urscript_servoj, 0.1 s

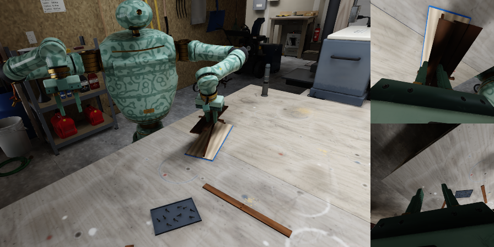R joints 107 68 -75 122 133 -119 85, 459 -298 283, 25 3 -97, -18 98 -1, 46. L joints 101 42 -94 99 136 -124 58, 479 242 145, -20 17 -97, -67 -74 0, 23. Torso joints 257. Base. Camera 1272 -79 601, -85 21 -48, 28 96 -6
servoj([1.8747, 1.1784, -1.3122, 2.1299, 2.3202, -2.0731, 1.4768]) # right
rq_move(148) # right
servoj([1.7556, 0.7406, -1.6483, 1.7359, 2.3715, -2.1642, 1.0145]) # left
rq_move(202) # left
set_torso([0.257])
set_base([0.000, 0.000, 0.0000])

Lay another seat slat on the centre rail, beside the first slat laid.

servoj([1.7452, 0.7417, -1.6463, 1.7356, 2.3585, -2.1568, 1.0092]) # left
rq_move(225) # left
set_base([0.000, 0.000, -0.0003])
